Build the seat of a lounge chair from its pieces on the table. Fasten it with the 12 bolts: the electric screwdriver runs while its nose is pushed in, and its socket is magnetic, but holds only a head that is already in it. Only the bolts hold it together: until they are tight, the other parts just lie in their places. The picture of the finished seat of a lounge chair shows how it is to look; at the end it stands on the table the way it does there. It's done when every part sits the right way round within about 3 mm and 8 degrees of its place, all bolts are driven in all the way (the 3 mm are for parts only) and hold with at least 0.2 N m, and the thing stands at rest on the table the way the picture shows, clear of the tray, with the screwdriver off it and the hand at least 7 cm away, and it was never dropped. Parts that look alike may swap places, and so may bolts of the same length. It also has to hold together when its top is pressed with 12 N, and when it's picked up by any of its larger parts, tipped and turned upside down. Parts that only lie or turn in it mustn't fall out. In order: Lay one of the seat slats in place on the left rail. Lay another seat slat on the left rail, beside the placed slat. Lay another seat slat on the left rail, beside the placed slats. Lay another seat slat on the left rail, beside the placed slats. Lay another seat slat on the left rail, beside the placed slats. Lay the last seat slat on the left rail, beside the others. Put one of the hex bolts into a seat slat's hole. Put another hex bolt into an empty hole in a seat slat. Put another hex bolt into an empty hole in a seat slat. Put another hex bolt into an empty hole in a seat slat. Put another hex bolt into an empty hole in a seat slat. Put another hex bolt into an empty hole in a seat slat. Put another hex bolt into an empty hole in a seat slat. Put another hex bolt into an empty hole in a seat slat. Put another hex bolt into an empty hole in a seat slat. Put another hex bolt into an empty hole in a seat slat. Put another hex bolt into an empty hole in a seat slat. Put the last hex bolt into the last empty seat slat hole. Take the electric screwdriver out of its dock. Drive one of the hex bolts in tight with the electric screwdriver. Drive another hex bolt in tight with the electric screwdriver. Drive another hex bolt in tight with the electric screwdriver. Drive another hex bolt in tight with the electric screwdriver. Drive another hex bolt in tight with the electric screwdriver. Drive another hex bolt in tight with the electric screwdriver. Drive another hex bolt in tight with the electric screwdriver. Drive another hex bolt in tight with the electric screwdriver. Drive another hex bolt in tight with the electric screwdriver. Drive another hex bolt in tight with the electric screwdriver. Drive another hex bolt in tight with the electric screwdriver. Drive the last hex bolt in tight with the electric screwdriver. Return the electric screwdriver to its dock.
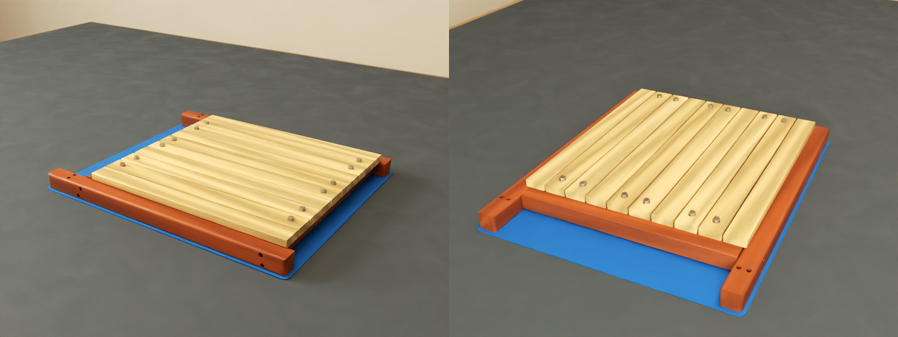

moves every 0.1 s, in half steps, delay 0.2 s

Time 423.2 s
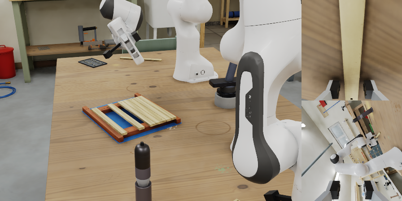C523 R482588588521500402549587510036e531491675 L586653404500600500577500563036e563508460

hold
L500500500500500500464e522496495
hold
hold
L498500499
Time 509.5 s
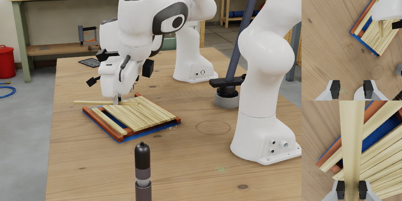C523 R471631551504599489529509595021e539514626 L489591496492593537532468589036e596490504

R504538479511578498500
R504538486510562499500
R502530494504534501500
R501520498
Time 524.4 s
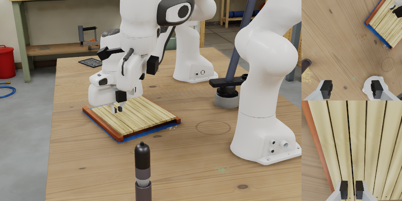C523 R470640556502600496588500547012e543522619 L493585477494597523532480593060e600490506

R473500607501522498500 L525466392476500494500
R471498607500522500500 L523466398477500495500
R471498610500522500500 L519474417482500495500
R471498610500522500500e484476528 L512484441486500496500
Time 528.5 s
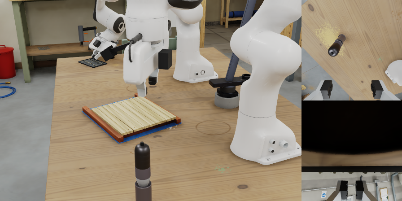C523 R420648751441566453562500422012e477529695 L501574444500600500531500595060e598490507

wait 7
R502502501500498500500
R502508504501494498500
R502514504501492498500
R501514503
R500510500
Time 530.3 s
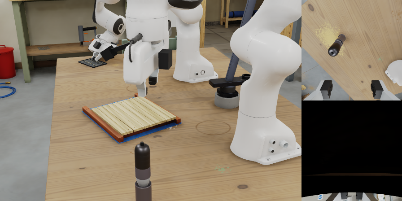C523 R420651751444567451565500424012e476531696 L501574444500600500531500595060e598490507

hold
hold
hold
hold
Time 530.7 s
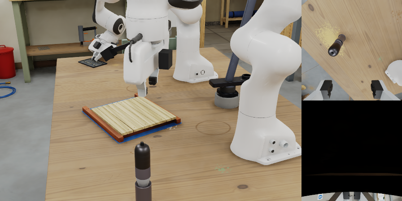C523 R420651751444567451565500424006e477530698 L501574444500600500531500595060e598490507

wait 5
R500498500
R500492500
R501478498502496501500
R504458491507486504500
R509444475511476509500
R519440448517464514500
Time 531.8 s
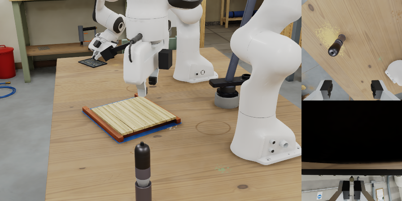C523 R420648751444567451567501426006e478529698 L501574444500600500531500595060e598490507

R532448425521454516500
R541462407521450519500e544444457
R547480402519450519500
R551492397519450519500
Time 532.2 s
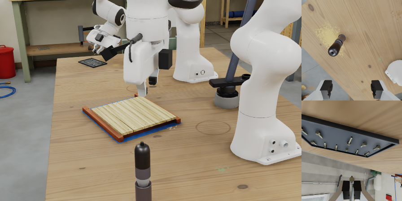C523 R425636739451568446583518447006e485517692 L501574444500600500531500595060e598490507

R552496398519450519500
R550496394517448521500
R549496396517448521500
R549496396517448521500e550466478
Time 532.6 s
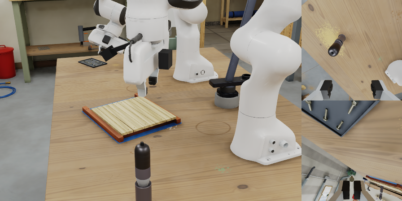C523 R436634719461569439591537483006e494507686 L501574444500600500531500595060e598490507

R548498397516448523500
R549498396514448523500
R549498396512448525500
R548498397512448525500
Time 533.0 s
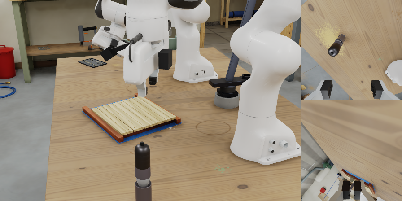C523 R446634698472571435583552521006e505500682 L501574444500600500531500595060e598490507

R549498399512448525500
R548496400511448527500
R548494400510448525500
R548494400508448524500
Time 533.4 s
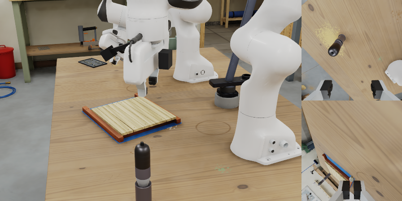C523 R456633676483573433557562553006e516495681 L501574444500600500531500595060e598490507

R549496403507446526500
R550496406506446528500
R548498405506446528500
R547498402503446528500
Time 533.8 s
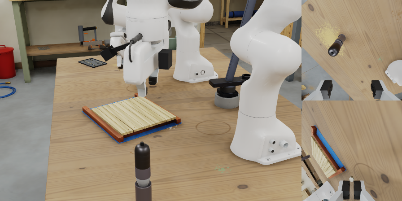C523 R466632656495575434519566573006e524492681 L501574444500600500531500595060e598490507

R545500398501446527500
R545502398501448527500
R547502399500446529500
R547498399499446531500
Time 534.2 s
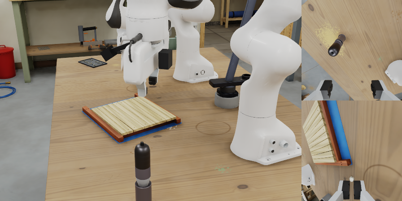C523 R476632635505576436476563574006e527491677 L501574444500600500531500595060e598490507

R547496399499444528500
R549498399499444528500
R551498400496444528500
R553498401495446530500
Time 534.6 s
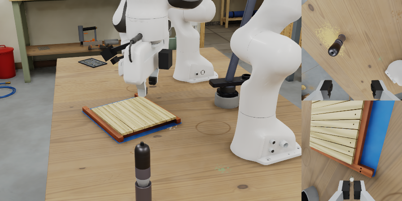C523 R486632614514578440437554555006e529492669 L501574444500600500531500595060e598490507

R550498401493444529500
R548498400494444527500
R548496400494444527500e516514453
R546496401491444528500
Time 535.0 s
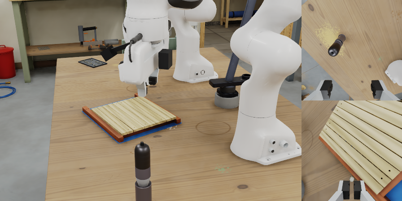C523 R497632593521580444410539522006e531494660 L501574444500600500531500595060e598490507

R544496402490444529500
R544502402489444528500
R543510404490446527500
R539524415489448524500
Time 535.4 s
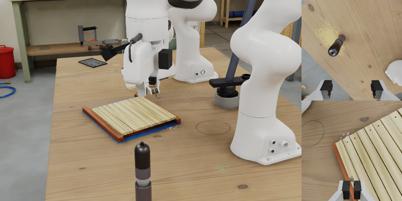C523 R507631572527582450404519480006e534497651 L501574444500600500531500595060e598490507

R529532433489456521500
R516532465491474513500
R505524489497490505500
R497512501
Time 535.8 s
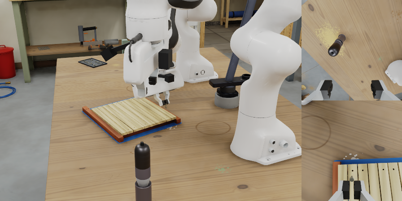C523 R515636556530583454415501447006e535504639 L501574444500600500531500595060e598490507

hold
hold
hold
hold
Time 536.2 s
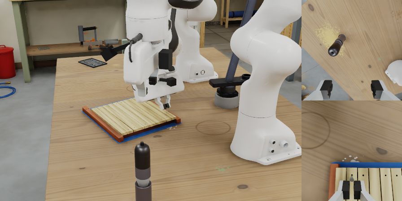C523 R515638556531583454416500445006e534506636 L501574444500600500531500595060e598490507

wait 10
R500502500
R500504500
R500510500
R499516502
R499520502
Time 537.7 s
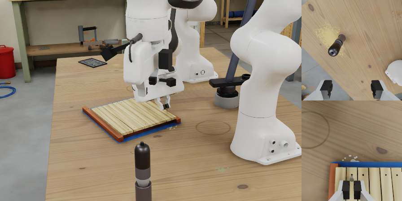C523 R515639556531583454416500445006e534506636 L501574444500600500531500595060e598490507

R500518500
R500514500
R500508500
R500506500
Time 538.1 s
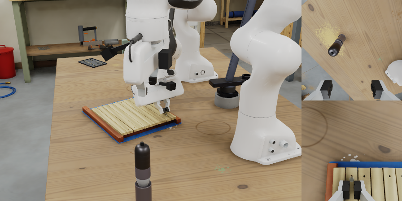C523 R515643556531583454416500445006e534508634 L501574444500600500531500595060e598490507

R502506501
R502506501
R500504500
R500504500
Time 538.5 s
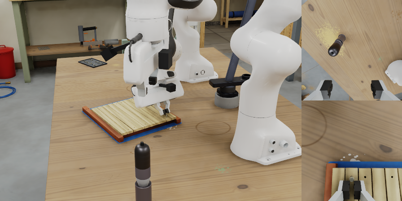C523 R515644556530583454416500445006e533509633 L501574444500600500531500595060e598490507

hold
hold
hold
hold
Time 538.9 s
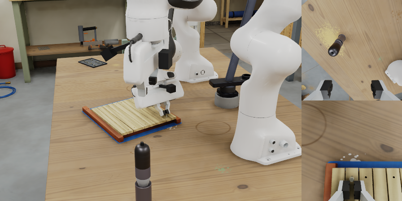C523 R515645556531583454416500445006e533509632 L501574444500600500531500595060e598490507

R500500500500500500515e474500507
R500500500500500500506
hold
hold
R498500499
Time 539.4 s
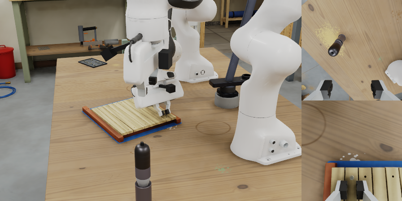C523 R515645556530583454416500445019e530509633 L501574444500600500531500595060e598490507

hold
hold
hold
hold
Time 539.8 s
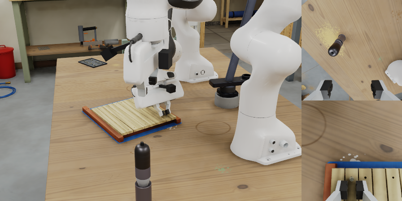C523 R514645556530583454416500445012e530509633 L501574444500600500531500595060e598490507

hold
hold
hold
hold
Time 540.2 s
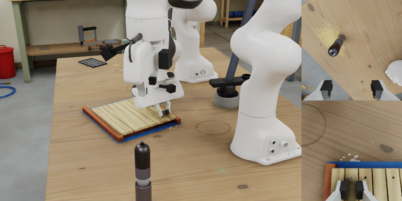C523 R515645556531583454416500445012e530509633 L501574444500600500531500595060e598490507

hold
hold
hold
hold
